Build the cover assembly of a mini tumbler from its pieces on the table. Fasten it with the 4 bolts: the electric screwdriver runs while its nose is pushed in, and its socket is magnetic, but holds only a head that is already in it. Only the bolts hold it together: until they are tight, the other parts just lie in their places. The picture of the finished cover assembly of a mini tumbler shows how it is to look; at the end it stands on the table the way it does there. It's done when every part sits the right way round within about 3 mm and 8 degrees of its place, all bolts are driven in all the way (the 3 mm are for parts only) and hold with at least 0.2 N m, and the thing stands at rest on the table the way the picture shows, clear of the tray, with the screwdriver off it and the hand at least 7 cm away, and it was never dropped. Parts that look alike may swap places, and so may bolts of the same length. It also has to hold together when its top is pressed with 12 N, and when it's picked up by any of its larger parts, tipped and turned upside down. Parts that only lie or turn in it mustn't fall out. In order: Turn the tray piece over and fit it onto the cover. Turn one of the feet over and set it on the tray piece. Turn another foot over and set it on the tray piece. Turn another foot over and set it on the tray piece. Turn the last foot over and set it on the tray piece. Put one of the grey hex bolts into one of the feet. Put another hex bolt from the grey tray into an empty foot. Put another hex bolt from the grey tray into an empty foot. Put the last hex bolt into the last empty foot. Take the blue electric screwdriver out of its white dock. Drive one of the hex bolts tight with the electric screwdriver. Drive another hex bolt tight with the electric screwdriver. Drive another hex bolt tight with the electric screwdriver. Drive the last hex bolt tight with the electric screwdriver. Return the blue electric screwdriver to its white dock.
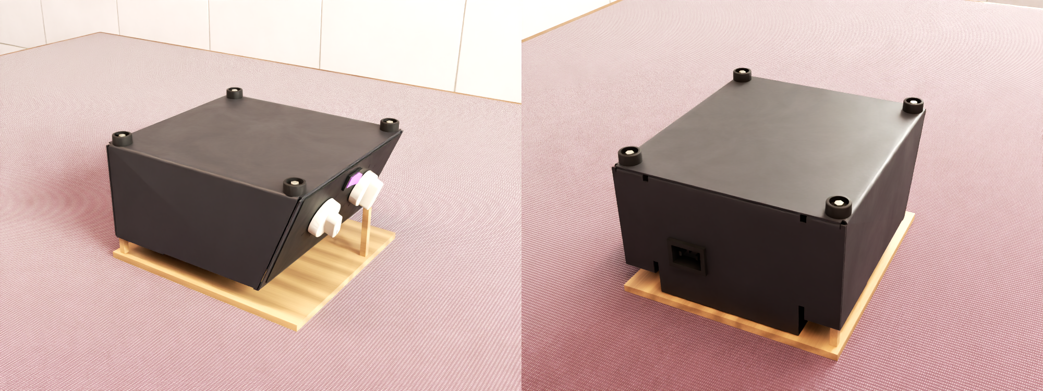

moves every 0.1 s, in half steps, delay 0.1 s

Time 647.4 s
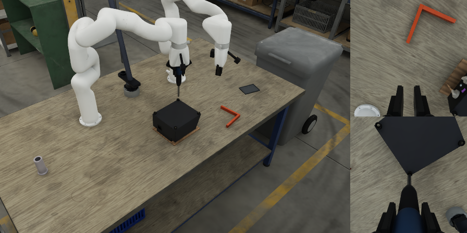C541 R505720593501600501402501481034e398656582 L562733615501600498465499406014e498654700

hold
hold
hold
hold
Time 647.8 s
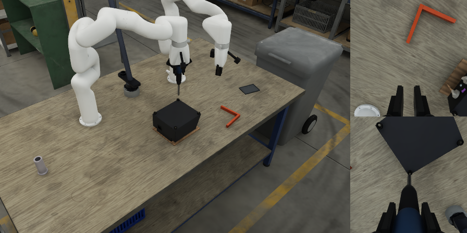C541 R505720593501600501402502481034e398656582 L562733615501600498465499406014e498654700

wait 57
R500502500
R498506501
R496514501
R496518501
R498518501
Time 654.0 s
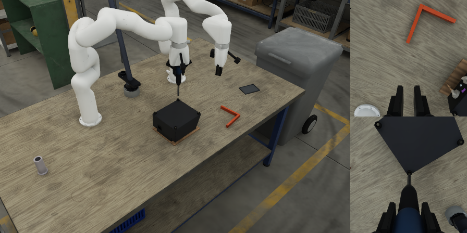C541 R504722594501600501402501481034e397656582 L562733615501600498465499406014e498654700

R498516501
R500510500
R499506498
hold
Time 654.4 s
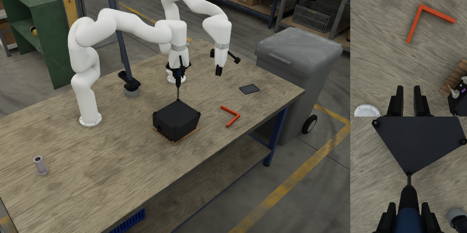C541 R504725594501600501402502481034e397656582 L562733615501600498465499406014e498654700

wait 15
R501498502
hold
R502498501
hold
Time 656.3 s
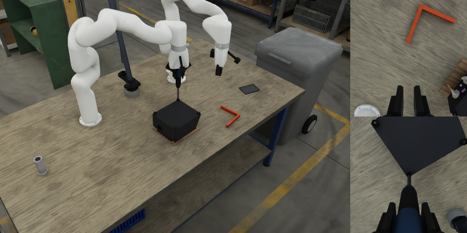C541 R504725594501600501402502481034e397656582 L562733615501600498465499406014e498654700

hold
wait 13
R500502500
hold
R498504501
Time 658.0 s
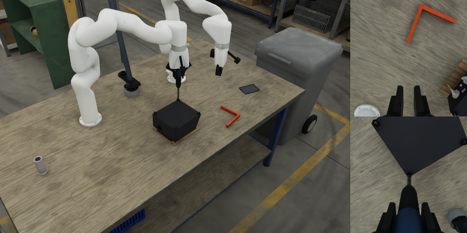C541 R505725594501600501402502481034e398656582 L562733615501600498465499406014e498654700

R500502500
hold
R501500496
hold
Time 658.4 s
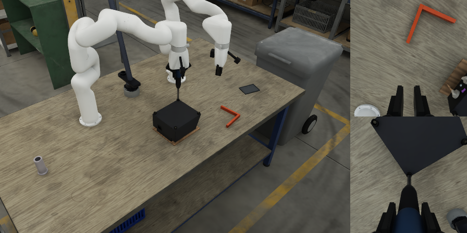C541 R504726594501600501402501481034e398656582 L562733615501600498465499406014e498654700

hold
hold
hold
hold
hold
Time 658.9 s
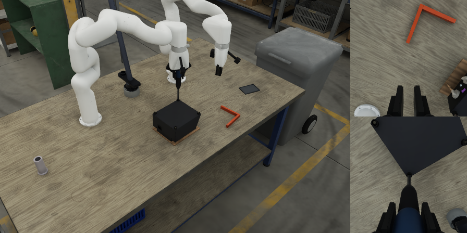C541 R504726593501600502402502481034e398656582 L562733615501600498465499406014e498654700

hold
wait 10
R501500498
hold
R501500496
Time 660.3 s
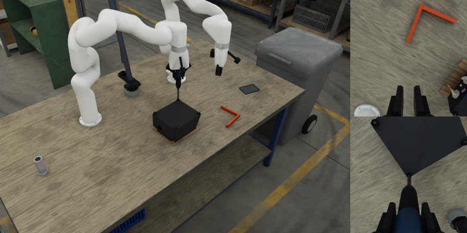C541 R505726593501600502402501481034e398656582 L562733615501600498465499406014e498654700

hold
hold
hold
hold
hold
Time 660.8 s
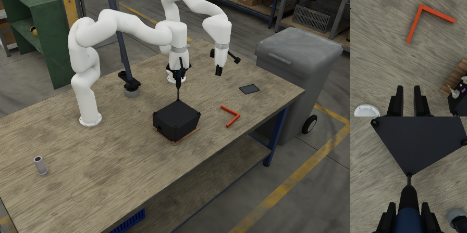C541 R505726593501600503402501481034e398656582 L562733615501600498465499406014e498654700

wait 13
R501498498
hold
R501498496
R501500496
hold
hold
R501498496
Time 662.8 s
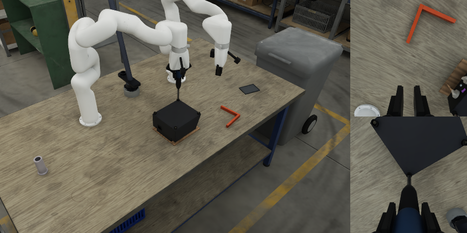C541 R505726592501600502402501481034e398656581 L562733615501600498465499406014e498654700

hold
hold
hold
hold
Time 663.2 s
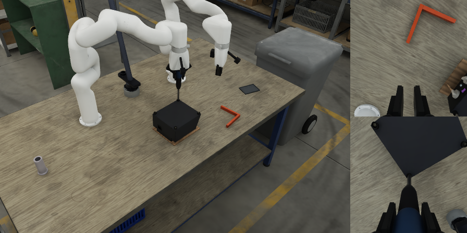C541 R505726592501600501402501481034e398656581 L562733615501600498465499406014e498654700

hold
hold
hold
hold
hold
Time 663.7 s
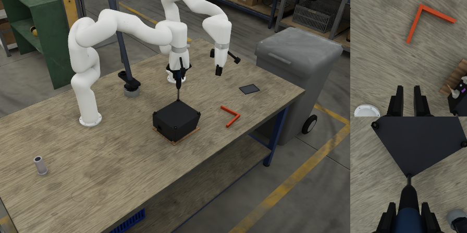C541 R505726592501600501402501481034e398656581 L562733615501600498465499406014e498654700

hold
hold
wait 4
R501502502
R499506504
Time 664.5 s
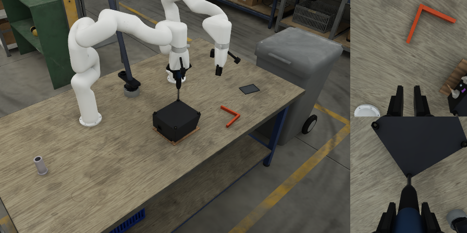C541 R505726592501600501402502481034e398656582 L562733615501600498465499406014e498654700

R500512506
R499512504
R499512502
hold
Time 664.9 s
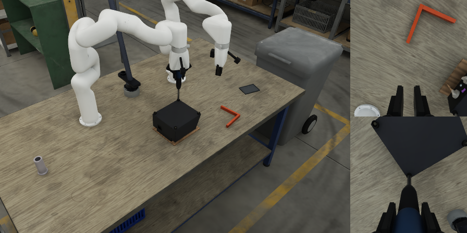C541 R505727593501600501402502481034e398656582 L562733615501600498465499406014e498654700

R498512501
hold
hold
R498512499
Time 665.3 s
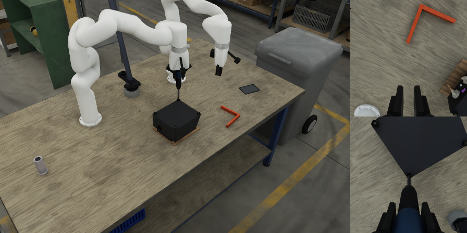C541 R505727593502600501402502481034e398656582 L562733615501600498465499406014e498654700

hold
hold
R498512501
hold
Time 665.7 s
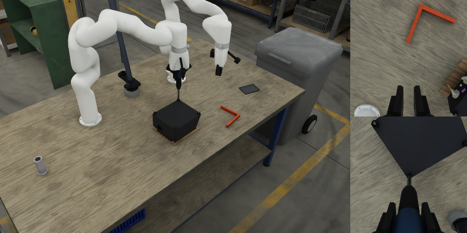C541 R505727593502600501402502481034e398656582 L562733615501600498465499406014e498654700

hold
R498514501
hold
hold
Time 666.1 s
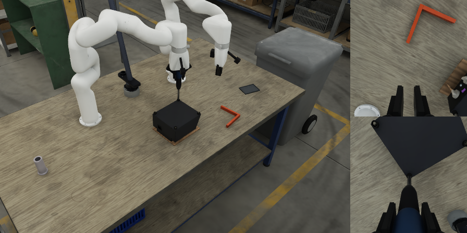C541 R505727593501600501402502481034e398656582 L562733615501600498465499406014e498654700

hold
hold
hold
hold
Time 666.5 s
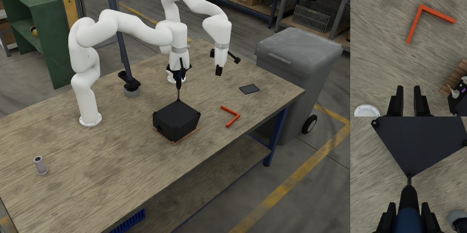C541 R505727593501600501402502481034e398656582 L562733615501600498465499406014e498654700

hold
hold
hold
hold
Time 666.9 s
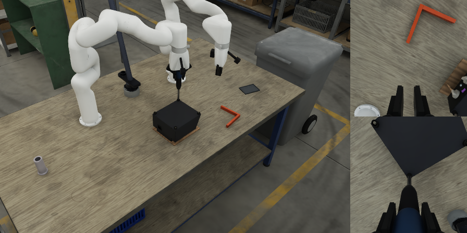C541 R505727593501600501402502481034e398656582 L562733615501600498465499406014e498654700

hold
R498512499
hold
hold
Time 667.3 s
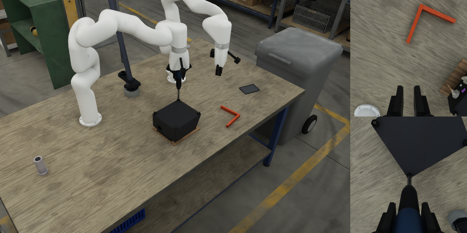C541 R505727593502600501402502481034e398656582 L562733615501600498465499406014e498654700

hold
hold
hold
R498512501
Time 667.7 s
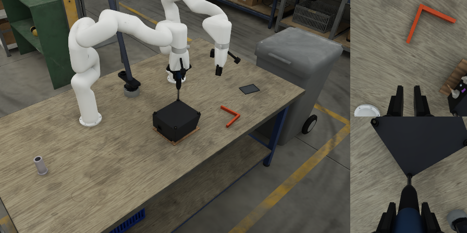C541 R505728593502600502402502480034e398656582 L562733615501600498465499406014e498654700

R500512500
hold
hold
R499512498
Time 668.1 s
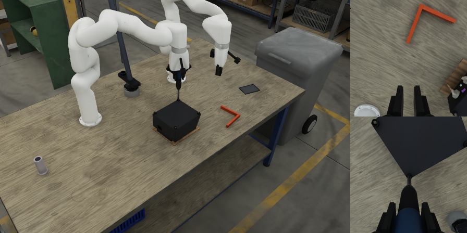C541 R505728593502600500402502480034e398656582 L562733615501600498465499406014e498654700

hold
hold
hold
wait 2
R499512498
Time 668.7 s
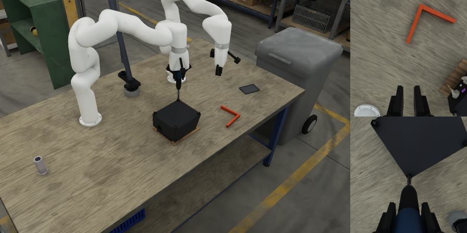C541 R505728593502600500402502481034e398656582 L562733615501600498465499406014e498654700

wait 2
R499508498
R499504498
R499502498
R499502496
R499502496
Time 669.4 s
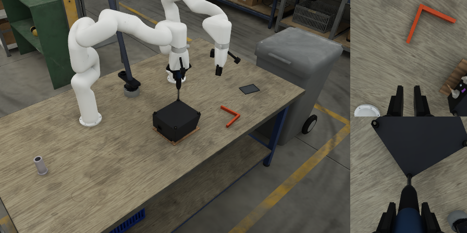C541 R505727593502600500402502481034e398656582 L562733615501600498465499406014e498654700

hold
hold
hold
hold
hold
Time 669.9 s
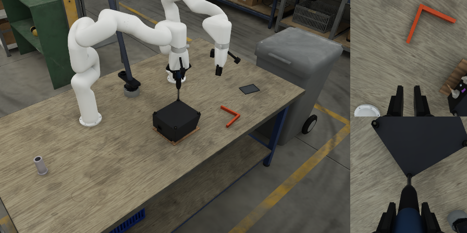C541 R505727593502600501402502481034e397656582 L562733615501600498465499406014e498654700

R501506498
R501510498
hold
R500510500
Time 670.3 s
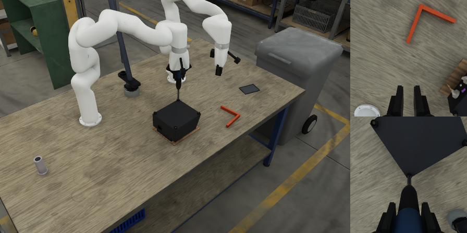C541 R505727593501600502402501481034e398656581 L562733615501600498465499406014e498654700

R500512500
hold
hold
R500512500
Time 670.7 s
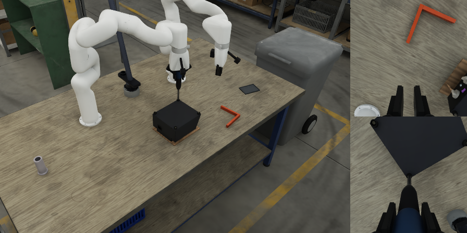C541 R505727593501600501402501481034e398656581 L562733615501600498465499406014e498654700

hold
hold
hold
R500512500
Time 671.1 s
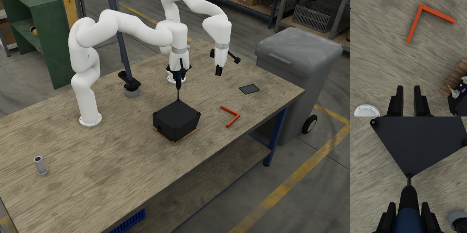C541 R505728593501600501402501481034e398656581 L562733615501600498465499406014e498654700

hold
hold
R498512499
hold
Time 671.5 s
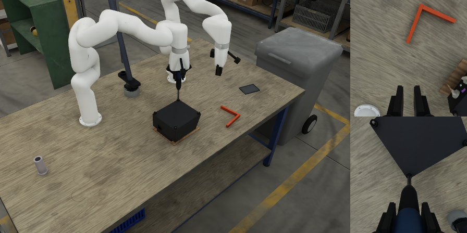C541 R505728593501600501402501481034e398656581 L562733615501600498465499406014e498654700

R500512500
R500512500
hold
hold
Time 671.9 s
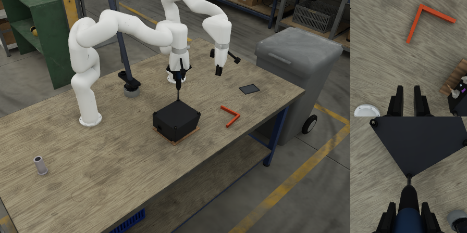C541 R505728593501600501402501481034e398656581 L562733615501600498465499406014e498654700

hold
R499512498
hold
hold
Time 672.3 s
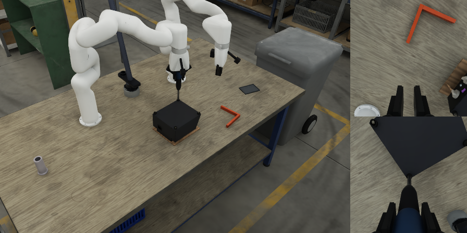C541 R505728593501600501402501481034e399656581 L562733615501600498465499406014e498654700

hold
hold
hold
hold
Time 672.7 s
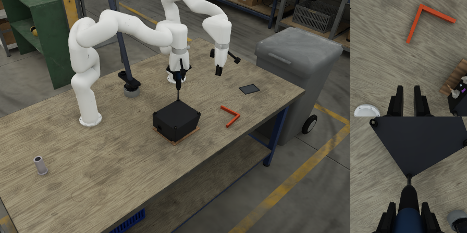C541 R505728593501600501402501481034e399656581 L562733615501600498465499406014e498654700

R500512500
hold
hold
R498512501
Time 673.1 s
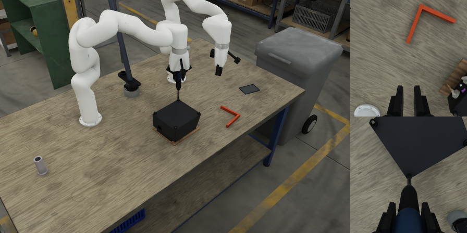C541 R505728593501600501402501481034e399656581 L562733615501600498465499406014e498654700

hold
hold
hold
R499512498
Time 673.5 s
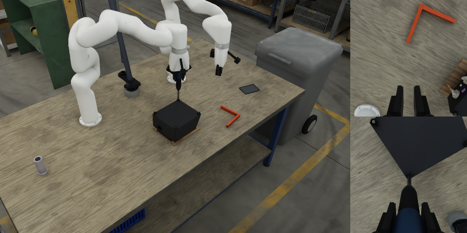C541 R505729593501600501402501480034e398656581 L562733615501600498465499406014e498654700

hold
hold
hold
hold
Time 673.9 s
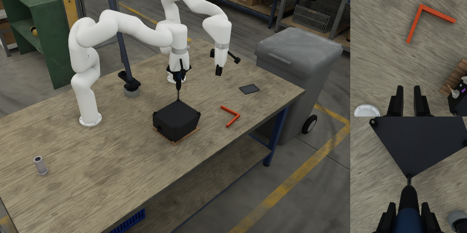C541 R505729593501600501402501481034e399656581 L562733615501600498465499406014e498654700

hold
R500514500
hold
hold
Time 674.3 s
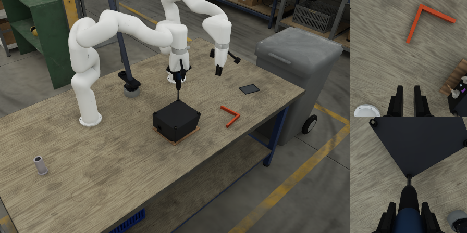C541 R505729593501600501402501481034e399656581 L562733615501600498465499406014e498654700

hold
hold
hold
hold
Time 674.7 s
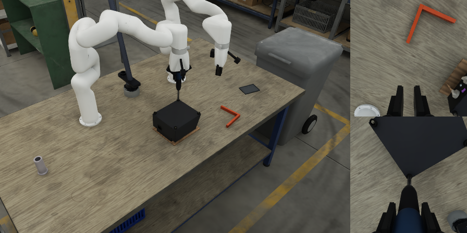C541 R505729593501600501402501481034e399656581 L562733615501600498465499406014e498654700

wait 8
R498510499
R498508499
R498500499
R499490498
R505480495
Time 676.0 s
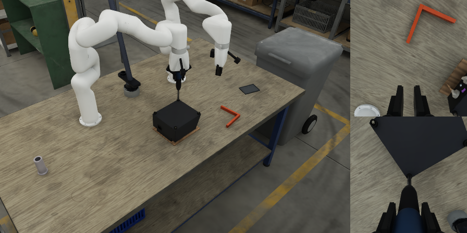C541 R505728593501600502402502481034e398656582 L562733615501600498465499406014e498654700

R511468489
R524460473
R533472460
R549486443
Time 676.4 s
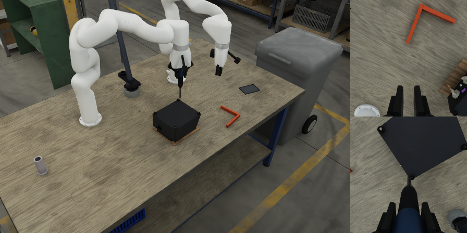C541 R509722588501600501402501481034e402657580 L562733615501600498465499406014e498654700

R561486434
R565488433e568532475
R565492428
R561492434
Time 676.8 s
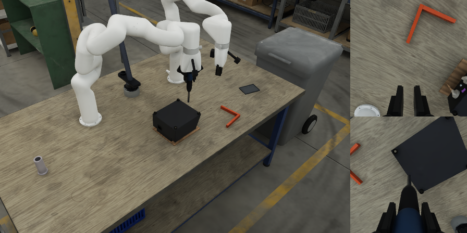C541 R522720575501600502402501481034e415664575 L562733615501600498465499406014e498654700

R553496442
R540496458
R528498472
R514498482
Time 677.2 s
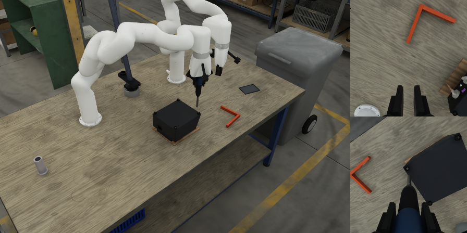C541 R531720565501600501402501481034e425671571 L562733615501600498465499406014e498654700

R507498494
hold
hold
hold
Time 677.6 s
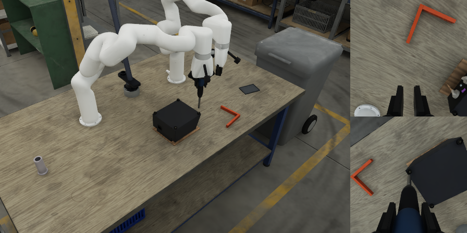C541 R532720565501600501402502481034e426672571 L562733615501600498465499406014e498654700

hold
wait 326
R499500498
R501504496
R500512494
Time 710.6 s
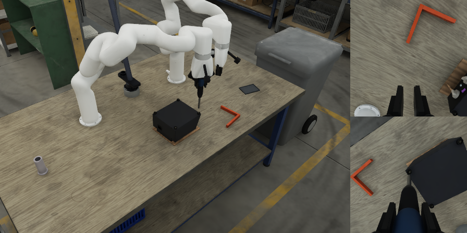C541 R532720564501600501402502481034e426672571 L562733615501600498465499406014e498654700

R500518492
R498520494
R499514496
R500510500
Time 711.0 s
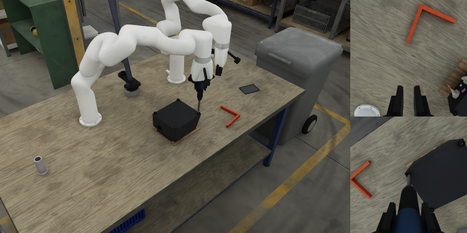C541 R532724563501600501402502481034e425671570 L562733615501600498465499406014e498654700

R498508499
hold
hold
hold
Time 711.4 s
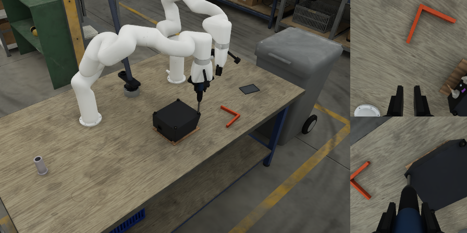C541 R531725563501600501402502481034e425671570 L562733615501600498465499406014e498654700

hold
hold
hold
hold
hold
hold
hold
hold
hold
hold
hold
hold
hold
R502498501
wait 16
R501500502
R501502502
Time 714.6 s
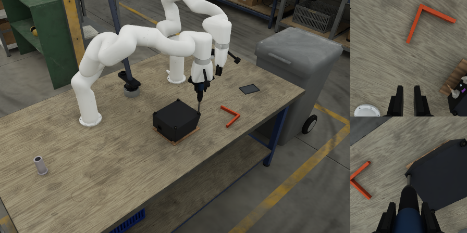C541 R532725563501600501402502481034e425671570 L562733615501600498465499406014e498654700

R500504500
R500504500
R500502500
R501504502
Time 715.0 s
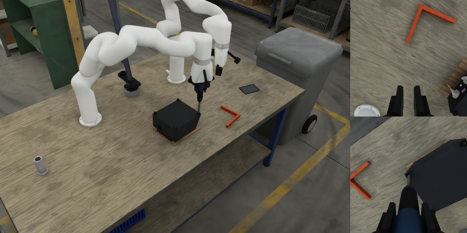C541 R532726563501600501402501481034e425671570 L562733615501600498465499406014e498654700

R501504504
R502502506
hold
R503502503
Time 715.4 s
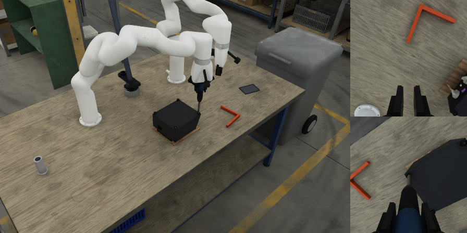C541 R532726564501600500402501481034e425671571 L562733615501600498465499406014e498654700

hold
hold
hold
R501502502
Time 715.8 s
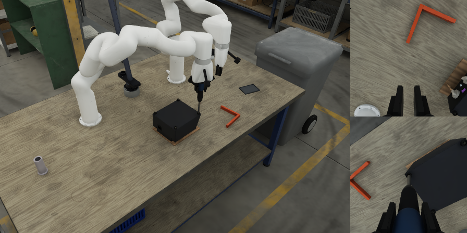C541 R532726564501600500402501481034e426671571 L562733615501600498465499406014e498654700

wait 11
R502500501
hold
R503498503
hold
hold
